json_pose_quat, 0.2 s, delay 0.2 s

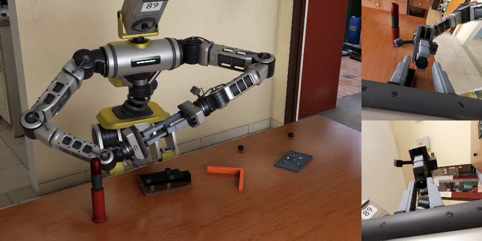R 390 -58 200, 0 94 34, 0 34 -94, 21. L 391 -33 207, 0 -94 -34, -100 0 0, 42. Base. Camera 1903 -668 916, -84 38 -39, 41 91 0
{"right": {"position": [0.390, -0.058, 0.200], "rotation": [0.819, -0.574, 0.000, 0.002], "gripper": 0.021}, "left": {"position": [0.391, -0.033, 0.207], "rotation": [0.404, 0.579, -0.580, 0.406], "gripper": 0.042}, "base": [0.000, 0.000, 0.000]}

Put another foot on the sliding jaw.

{"right": {"position": [0.392, -0.069, 0.194], "rotation": [0.817, -0.576, -0.002, -0.002], "gripper": 0.017}, "left": {"position": [0.387, 0.003, 0.213], "rotation": [0.396, 0.578, -0.589, 0.403]}}
